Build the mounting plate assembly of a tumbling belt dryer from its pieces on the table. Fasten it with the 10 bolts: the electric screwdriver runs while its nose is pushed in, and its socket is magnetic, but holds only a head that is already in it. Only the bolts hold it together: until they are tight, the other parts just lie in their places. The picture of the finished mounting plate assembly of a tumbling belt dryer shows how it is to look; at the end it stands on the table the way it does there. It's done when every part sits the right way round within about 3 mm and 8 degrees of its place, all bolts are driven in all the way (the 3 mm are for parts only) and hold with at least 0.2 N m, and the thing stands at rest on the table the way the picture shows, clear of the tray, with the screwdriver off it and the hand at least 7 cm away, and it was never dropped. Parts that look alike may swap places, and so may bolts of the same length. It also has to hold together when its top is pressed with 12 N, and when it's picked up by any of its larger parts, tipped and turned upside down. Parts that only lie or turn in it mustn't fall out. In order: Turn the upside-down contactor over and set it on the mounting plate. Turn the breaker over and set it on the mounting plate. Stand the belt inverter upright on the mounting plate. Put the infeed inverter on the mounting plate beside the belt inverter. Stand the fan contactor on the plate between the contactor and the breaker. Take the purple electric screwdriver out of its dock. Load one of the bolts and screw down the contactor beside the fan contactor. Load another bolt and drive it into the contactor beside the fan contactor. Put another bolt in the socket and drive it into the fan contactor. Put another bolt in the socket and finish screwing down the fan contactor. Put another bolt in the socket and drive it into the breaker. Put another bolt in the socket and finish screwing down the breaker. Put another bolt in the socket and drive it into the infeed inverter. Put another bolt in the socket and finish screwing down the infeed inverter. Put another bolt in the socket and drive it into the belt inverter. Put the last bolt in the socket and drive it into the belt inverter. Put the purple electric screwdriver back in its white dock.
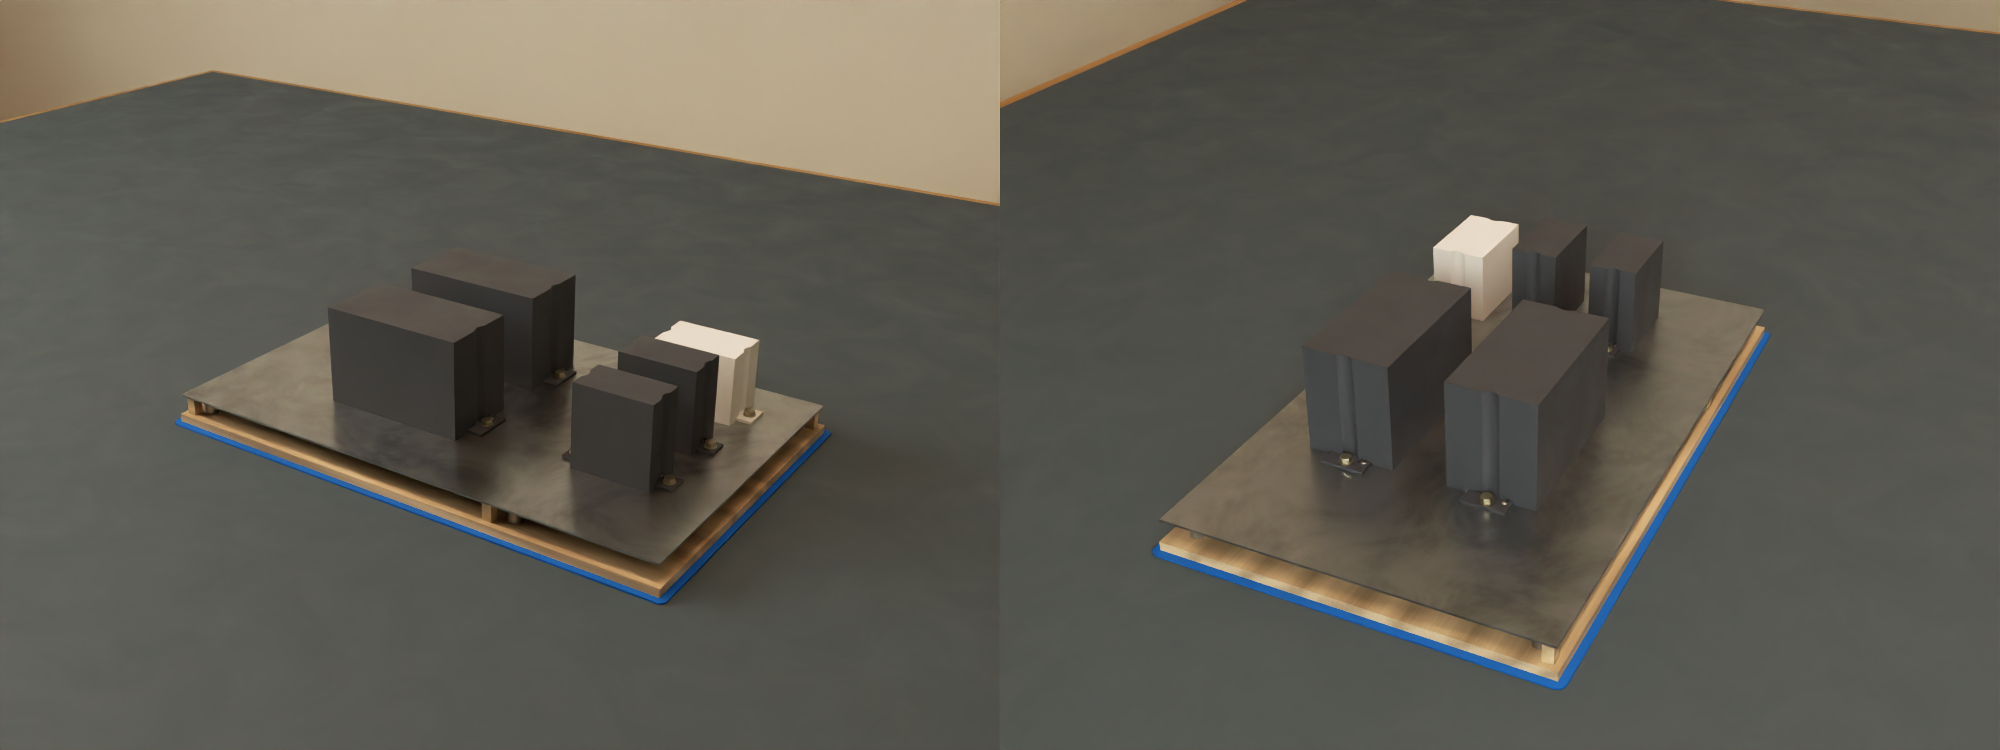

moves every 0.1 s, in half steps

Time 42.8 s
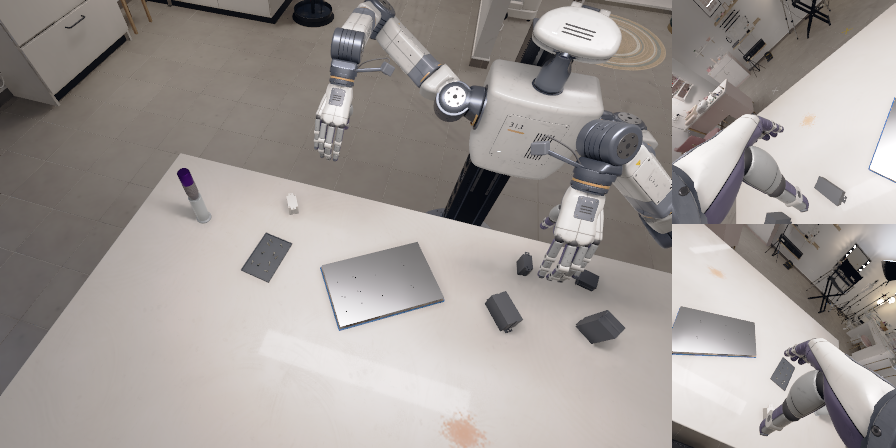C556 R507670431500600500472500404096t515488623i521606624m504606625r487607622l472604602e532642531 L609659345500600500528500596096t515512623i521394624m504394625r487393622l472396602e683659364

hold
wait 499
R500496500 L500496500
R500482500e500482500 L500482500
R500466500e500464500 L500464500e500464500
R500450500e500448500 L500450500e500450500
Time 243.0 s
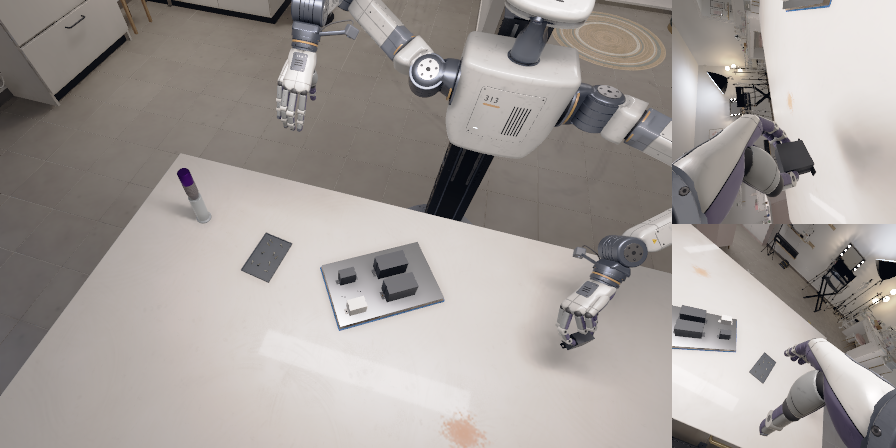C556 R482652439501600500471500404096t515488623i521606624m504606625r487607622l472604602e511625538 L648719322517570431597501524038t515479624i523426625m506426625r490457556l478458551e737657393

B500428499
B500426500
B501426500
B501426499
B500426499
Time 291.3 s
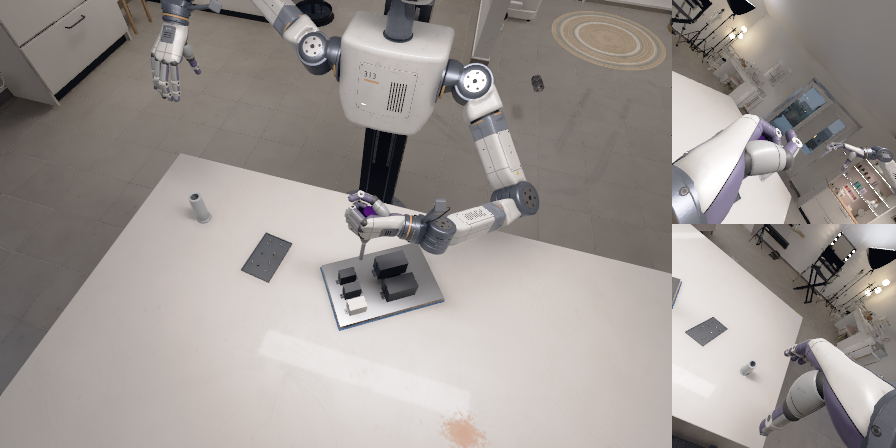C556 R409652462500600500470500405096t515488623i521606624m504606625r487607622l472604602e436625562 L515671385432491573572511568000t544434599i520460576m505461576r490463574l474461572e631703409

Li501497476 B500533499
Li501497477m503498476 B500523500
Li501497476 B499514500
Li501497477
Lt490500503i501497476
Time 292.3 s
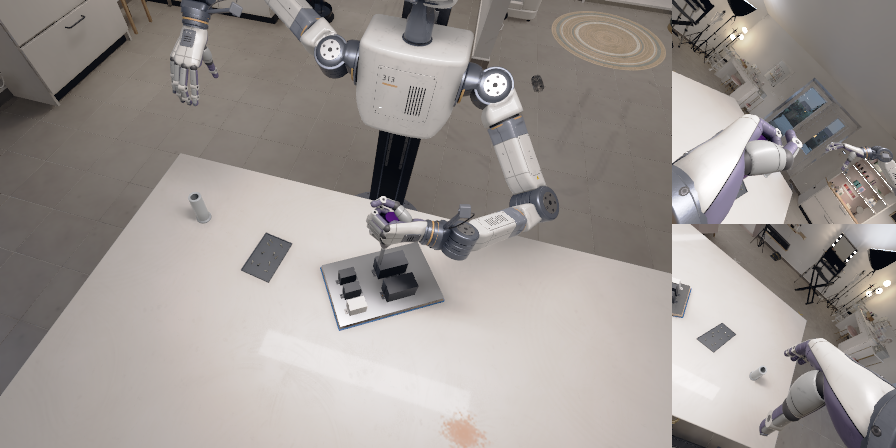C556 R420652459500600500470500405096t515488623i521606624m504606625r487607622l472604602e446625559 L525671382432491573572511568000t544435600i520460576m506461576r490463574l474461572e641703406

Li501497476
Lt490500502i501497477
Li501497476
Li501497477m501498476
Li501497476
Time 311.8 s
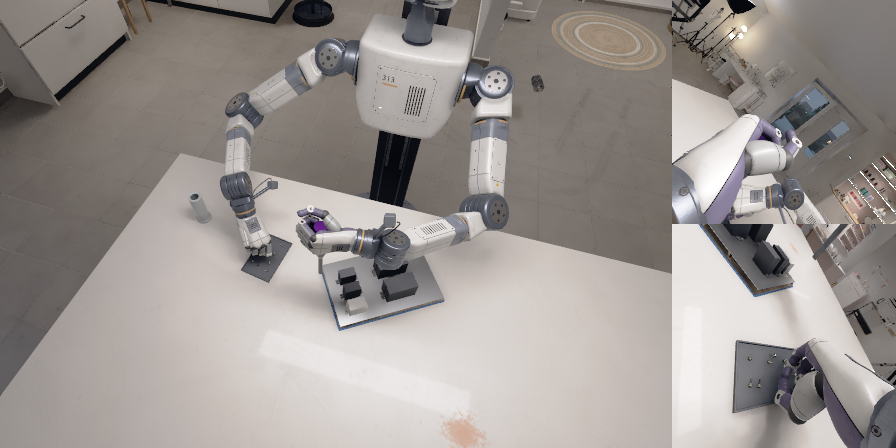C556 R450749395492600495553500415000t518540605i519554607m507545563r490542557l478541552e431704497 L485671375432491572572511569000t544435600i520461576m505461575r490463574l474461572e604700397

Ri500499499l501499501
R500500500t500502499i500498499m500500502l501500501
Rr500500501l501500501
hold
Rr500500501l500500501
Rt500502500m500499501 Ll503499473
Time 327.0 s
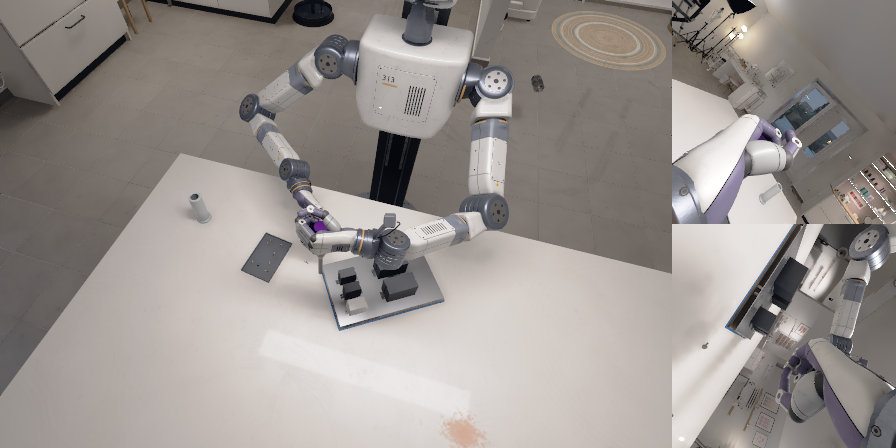C556 R485722387470519407595500469000t517542606i519553607m507544567r490542559l478541554e439714511 L485671375432491572572511569000t544435600i520461576m505461575r490463573l474461572e604700397

Lm501498476
hold
Ll503499473
hold
Lt491500503
hold
hold
hold
hold
hold
hold
Lt491500501
Lm502498477
hold
hold
Lt491500502
hold
Li500497477
hold
hold
Lt491500503i501497477
hold
hold
Lr501495473
hold
hold
hold
hold
Lt490499501
hold
hold
Li502497477
hold
hold
Lt491500502
hold
Li501497477
hold
hold
hold
hold
hold
hold
hold
hold
hold
hold
hold
hold
hold
Lt491500503
hold
hold
hold
Lt491500501
Li500497477l502499473
hold
hold
Lt491500502i501497477
hold
Ll503499473
hold
hold
hold
hold
hold
hold
hold
Lt491500503
Li502497477
hold
hold
hold
hold
Lt490499501i501497477
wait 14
Li500497477
hold
Lt491500502
Li501497477
hold
hold
hold
hold
hold
hold
hold
hold
hold
Li502497477
hold
hold
hold
Li501497477r502494473
hold
hold
hold
hold
hold
hold
Lr501495473
hold
hold
hold
hold
hold
hold
hold
hold
Lm501498477
Li500497477
hold
hold
Li501497477
hold
hold
hold
hold
Ll502499473
Lr501495473
hold
hold
hold
Ll503499473
Lm502498477
Li502497477
hold
hold
hold
Li501497477
hold
hold
hold
Lt491501502
hold
hold
Lt491500502
hold
hold
hold
hold
hold
hold
hold
Lt491500503
hold
Li500497477
hold
Lt491500502
Li501497477
hold
hold
hold
hold
hold
hold
Lt491499501
hold
hold
hold
hold
hold
Lt491500502i502497477
hold
hold
hold
hold
Li501497477m501498477
hold
hold
hold
hold
hold
hold
hold
hold
hold
hold
hold
hold
Li500497477
hold
hold
Li501497477
hold
Lm502498477
hold
hold
hold
hold
Lt490501502
hold
hold
Lt491500503
Rm500500501r500499501
R494502500504502496500t501499499i500501500m500500502r500500502l500500502 Li502497477
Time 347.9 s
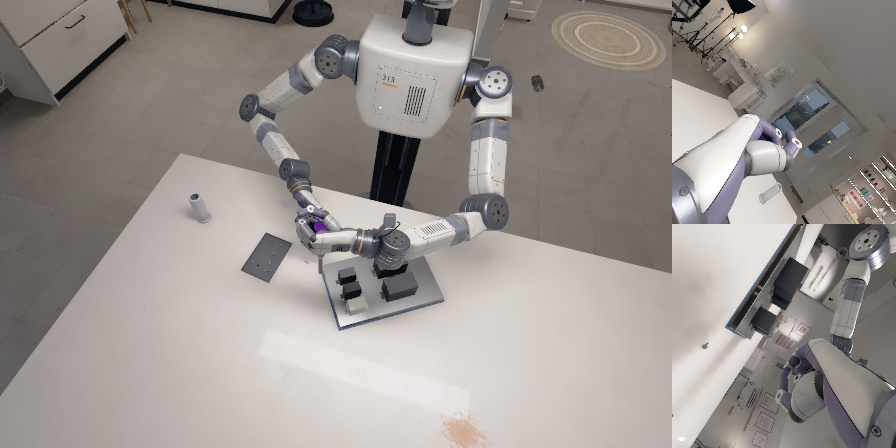C556 R485722387470519407595500469000t517542606i519553607m507544567r490542559l478541554e439714511 L485671375432491572572511569000t543435600i520461576m505461575r490463573l474461572e604700397

R488506500510504492500t500494500i499505500m500499504r500498503l500500503
R478510500518508488500t500492500i499507500m500498504r500497504l500498505
R468516500526512482500i499506501m500499504r500498504l501498503
R458520497534514476500r500500502l501499503 Li501497477
R454522493538516474500r500501501
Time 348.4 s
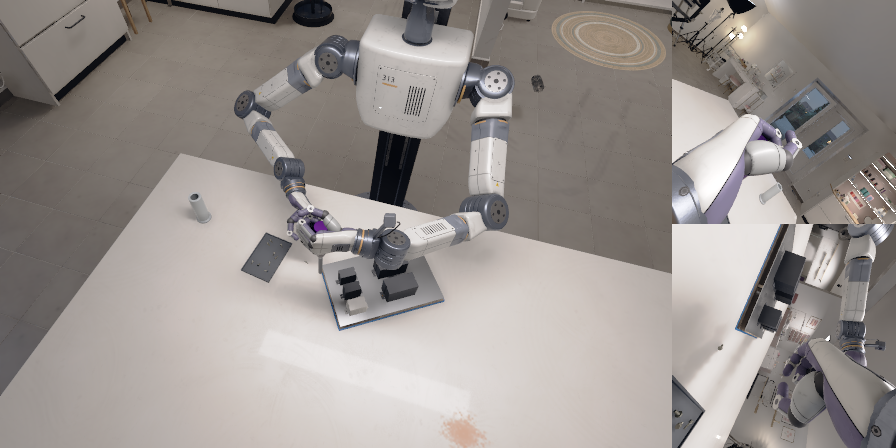C556 R479726387467539414592494461002t517534606i518560608m507542572r490539564l479539559e435709509 L485671375432491572572511569000t543435600i520461576m505461575r490463573l474461572e604700397

R452524491542516473500m500501501r500501501l500500501
R452524491542518473500r500501501
R450524493542518473500m500501501 Lt491499501
R450526493542516473500
R448526491542516471500
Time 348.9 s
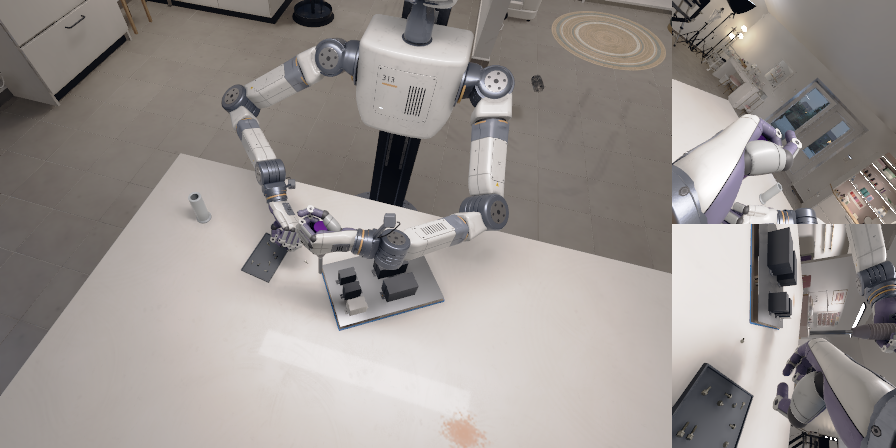C556 R466734386470574441583490445003t517534606i518560608m507543574r490540566l479539560e428699501 L485671375432491572572511569000t543435600i520461576m505461575r490463573l474461572e604700397

R448526489540518471500
R448528489540518473500
R448528489540518473500
R450528491538516474500
R456528491534514476500 Lr501494473
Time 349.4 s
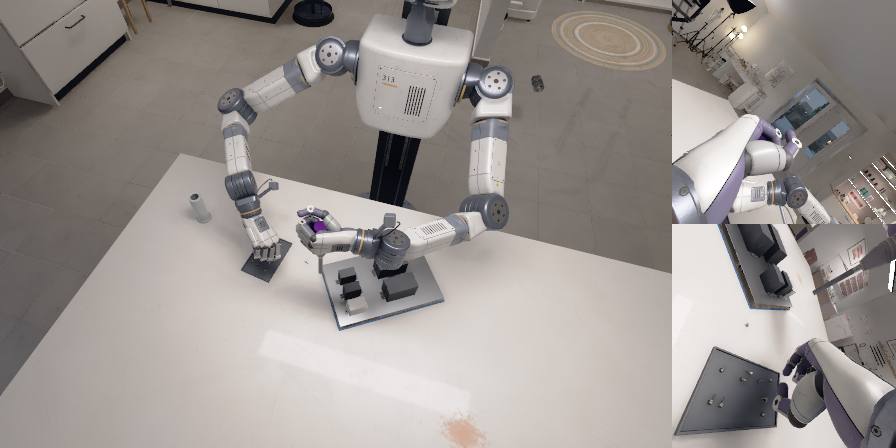C556 R454742384485595475571493430003t517534606i518560608m507543574r490540566l479539560e428696492 L485671375432491572572511569000t543435600i520461576m505461575r490463573l474461572e604700397

R466528494528512480500
R476526498520508486500
R486520500512504494500
R494512500506502498500
R498506500
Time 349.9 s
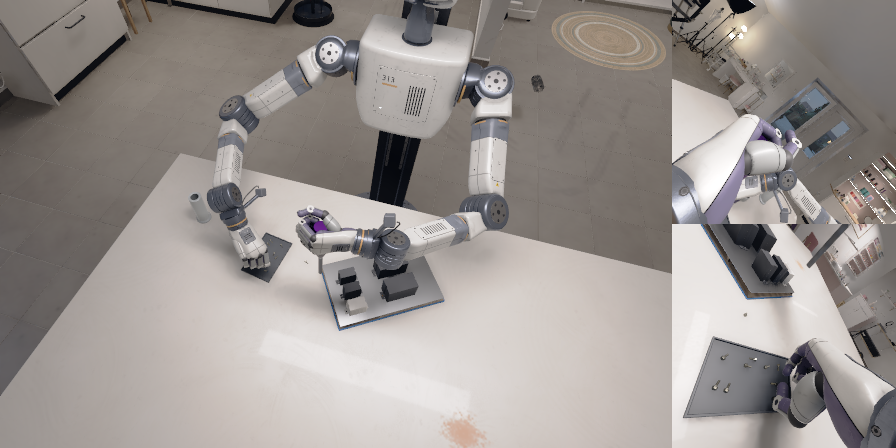C556 R449748384494599491566497425003t517534606i518560608m507543574r490540566l479539560e430698486 L485671375432491572572511569000t543435600i520461576m505461575r490463573l474461572e604700397

Li500497477
hold
hold
Li501497477
hold
hold
hold
Lm501498477
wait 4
Ll502499473
hold
hold
Li502497477
Lt492500502
Rt500499501i500501500 Ll503499473
R500504502i500502500
R498514502t500498500
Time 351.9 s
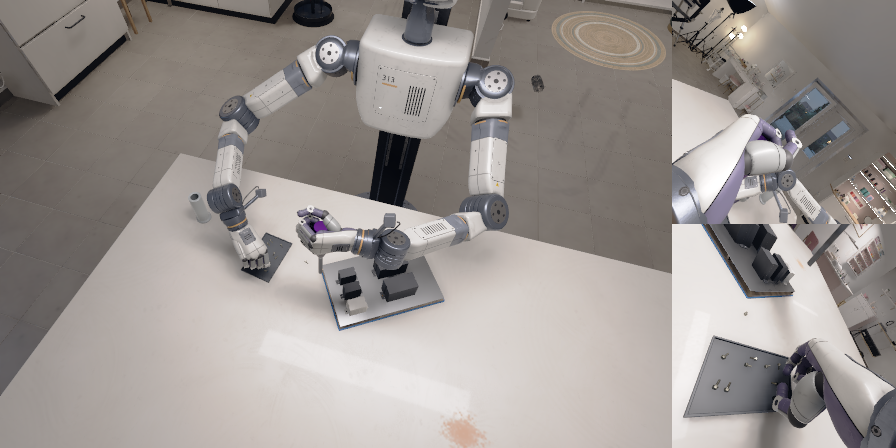C556 R448748384494599491566497425005t517533607i518561608m507543574r490540566l479539560e430698486 L485671375432491572572511569000t544434600i520461576m505461575r490464573l474461572e604700397

R498522502 Lt491500502i501497477
R500524500 Lm502498477
R502522500
R500520500
R500516500
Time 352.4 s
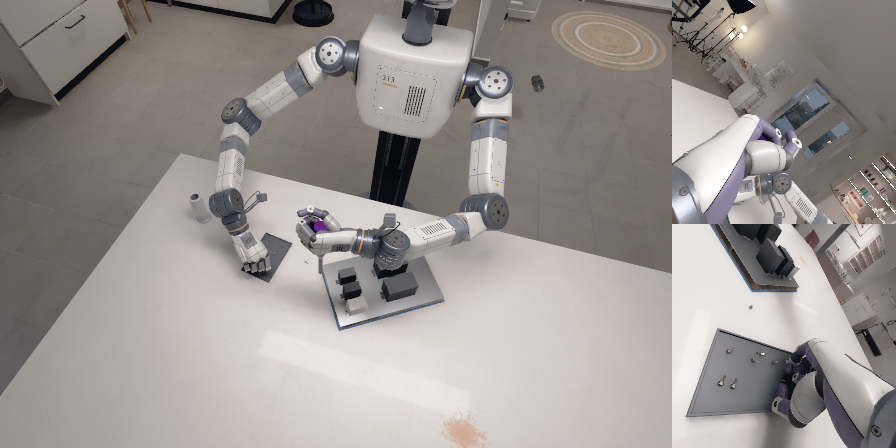C556 R448754384494599491566497425006t517532606i518562608m507543574r490540566l479539560e431700486 L485671375432491572572511569000t543435600i520461576m505461575r490464573l474461572e604700397

R500512500
R500508500
hold
hold
Rt500501500
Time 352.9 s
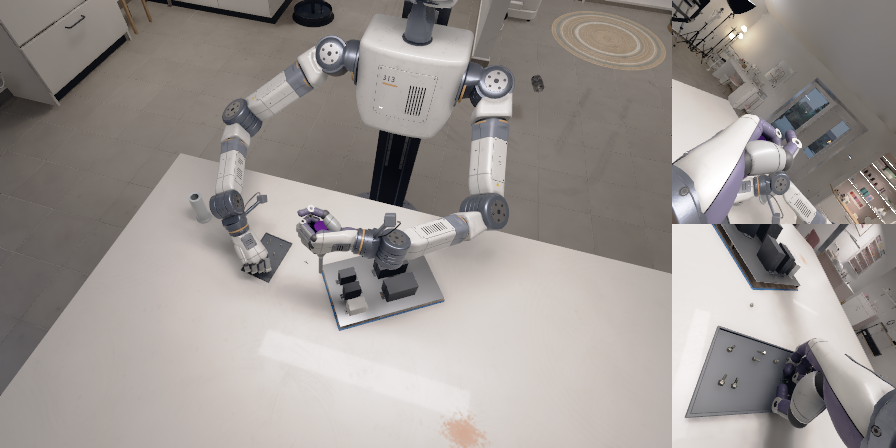C556 R448755384494599491566497425006t517531606i518562607m507543574r490540566l479539560e432700485 L485671375432491572572511569000t543435600i520461576m505461575r490464573l474461572e604700397

Ri499501501
hold
Rt500500501
Lr502494473
Li500497477
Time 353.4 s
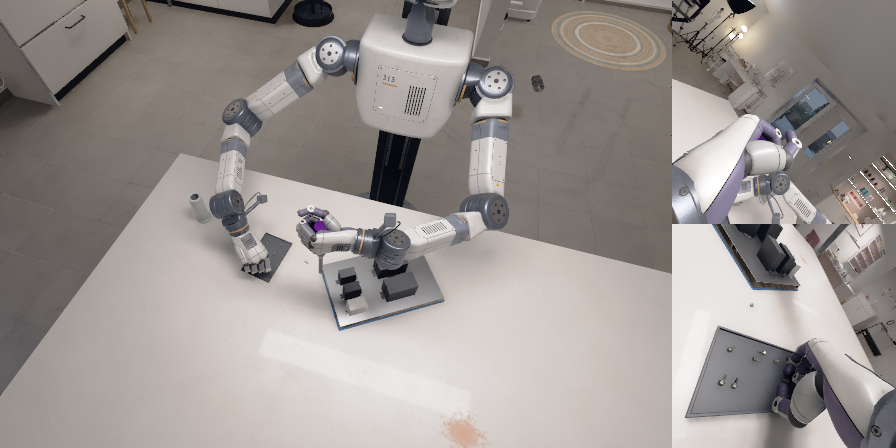C556 R448755384494599491566497425005t517532606i518562607m507543574r490540566l479539560e432700485 L485671375432491572572511569000t543435600i520461576m505461575r490463573l474461572e604700397

hold
Ri499502501
hold
R500510502 Li501497477r501494473
Ri499502502
Rt500501501i499501501
Rt500502500i500498500l500500499
Rt501505498i501496498m500500497r500500497l500500498 Lt491500501
Rt501506498i501494498l501500497
Rm500500497r500500497
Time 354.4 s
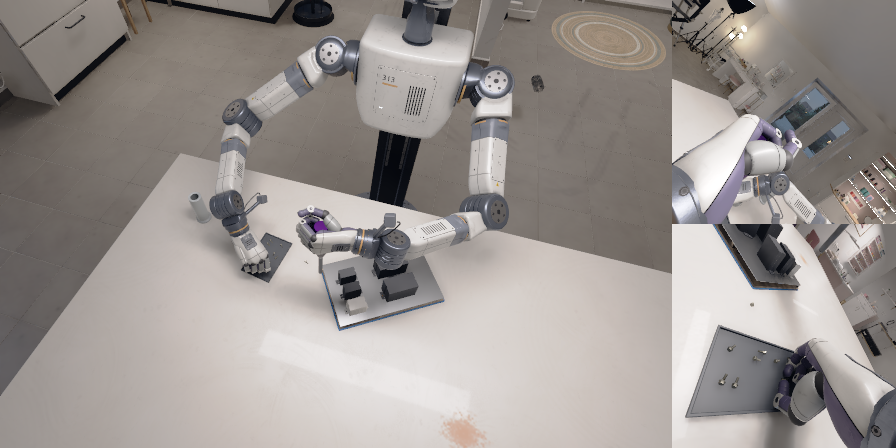C556 R448755384494599491566497425000t518538604i519557605m507543571r490540563l479539557e432701486 L485671375432491572572511569000t543434599i520461576m505461575r490463573l474461572e604700397

R500506502m500500497r500500497l501501497
Rt500502500i500499501m500500497 Lt491500503
Ri500498501m500500497r500500497l500500498
R500504500t500502500m500500497r500500497l500500498
Rt500503499i500497500m500500497l500500498 Li502497477
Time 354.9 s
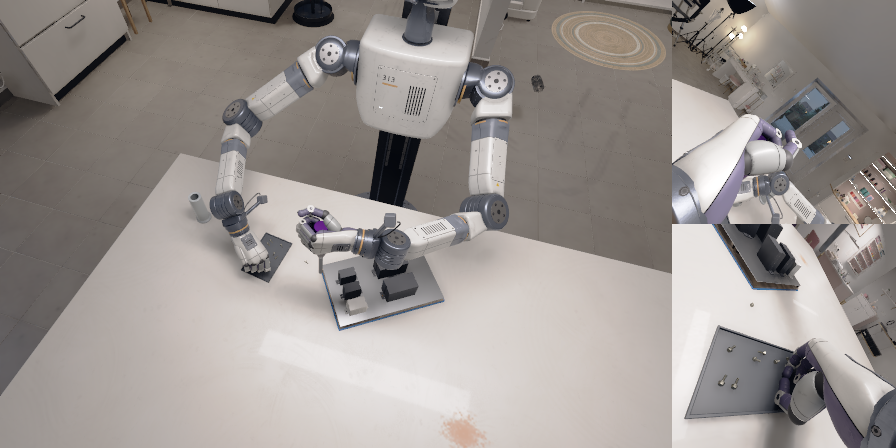C556 R448755384494599491566497425000t518540604i519555605m507543566r491540559l479540554e432701485 L485671375432491572572511569000t543435600i520461576m505461575r490463573l474461572e604700397

Rm500500497r499501498l500501498 Lm501498477
Rt500503499i500497500m500501498l500501498
Rm500501498r500501498 Lr500495473
Rm500501499r500501499l500501499 Li501497477
Rt500504498
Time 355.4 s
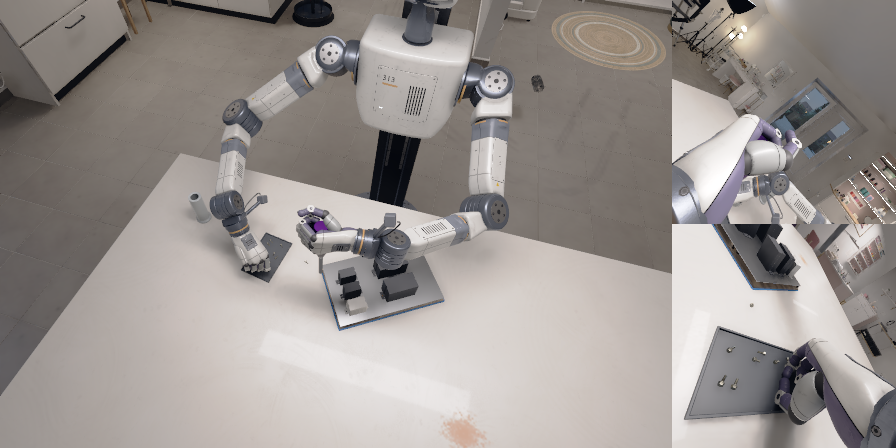C556 R448755384494599491566497425000t518540605i519554606m507544563r490542556l478541551e432701485 L485671375432491572572511569000t543435600i520461576m505461575r490464573l474461572e604700397

R498504502i500497499r499502499
hold
R498502502 Lr501494473
R498500502i501496499
R498498502
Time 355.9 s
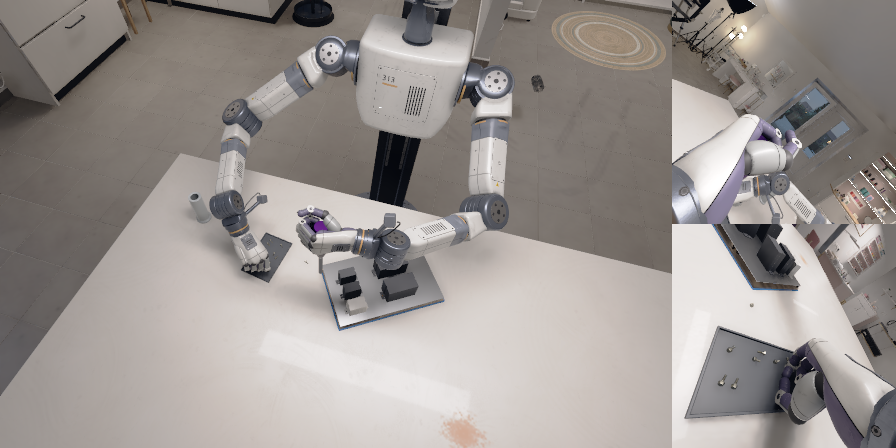C556 R448755384494599491566497425000t518541605i519554606m507545563r490543556l478542551e432701485 L485671375432491572572511569000t543435600i520461576m505461575r490464573l474461572e604700397

R498496500
R498494500
R500492500i500496498
Lr502494473
Rt501504499
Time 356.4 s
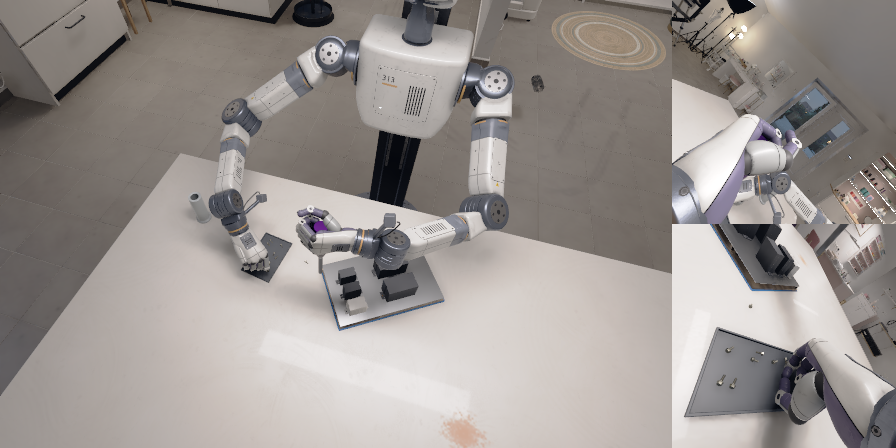C556 R448754384494599491566497425000t518541605i519554607m507545563r490543556l478542551e431700486 L485671375432491572572511569000t543435600i520461576m505461575r490464573l474461572e604700397

hold
Lm502498477
hold
hold
R500496500
R500488500t500502499i500497498 Li500497477
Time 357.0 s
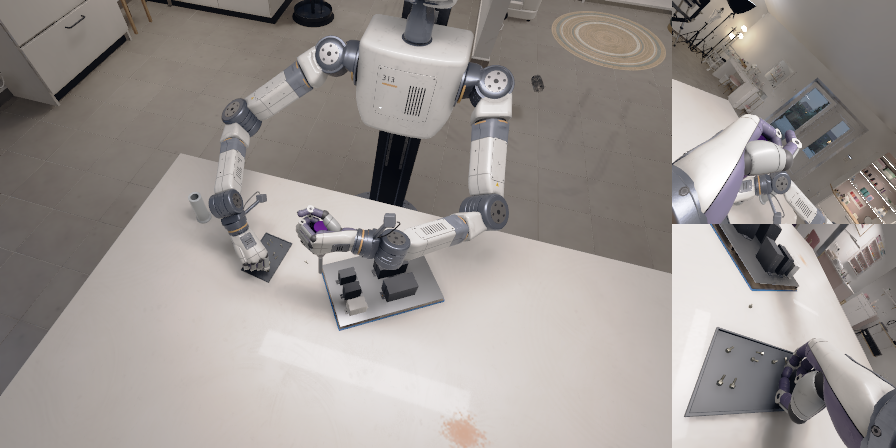C556 R448754384494599491566497425000t518541605i519554607m507545563r490543556l478542551e431700485 L485671375432491572572511569000t543435600i520461576m505461575r490463573l474461572e604700397

R500480500
R500478502t500501499r500500501 Lr501494473
R500482502t500501500i500498499m500500501l500500501
R502488500m500500502r500499501 Li501497477
Rt500501500r500499501l501499501
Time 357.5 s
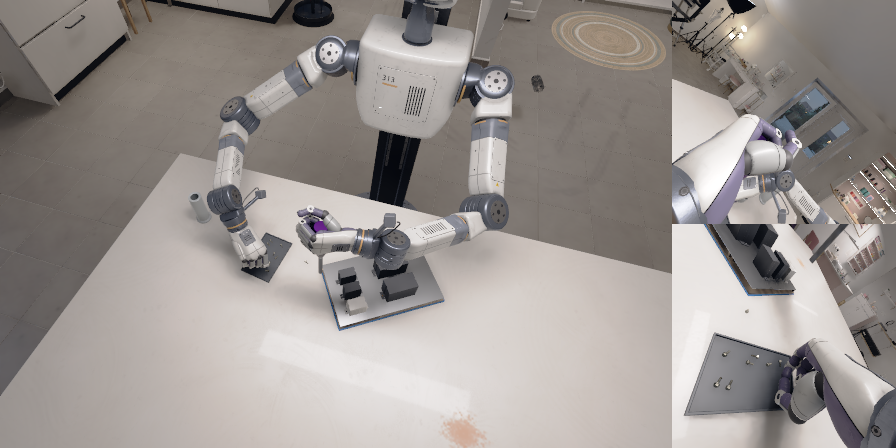C556 R448749384494599491566497425000t518541605i519554607m507544564r490543557l478542552e430698486 L485671375432491572572511569000t543435600i520461576m505461575r490464573l474461572e604700397

R500500500m500500502r500499501l501499501
Rr500500501
Rr500500501l500500501
Rr500500501
Rm500500501
hold
Rl501500501
hold
Li502497477
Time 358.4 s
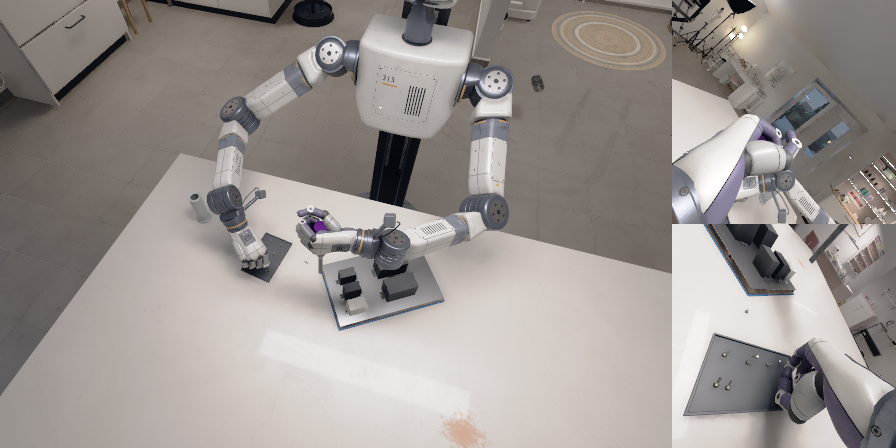C556 R448749384494599491566497425000t518541606i519554607m507544567r490542559l479541554e430698486 L485671375432491572572511569000t543435600i520461576m505461575r490464573l474461572e604700397

hold
Lr500495473
hold
Li501497477m501498477
Rt500501500
hold
Lr501494473
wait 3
R502496500498498500500
R504492500
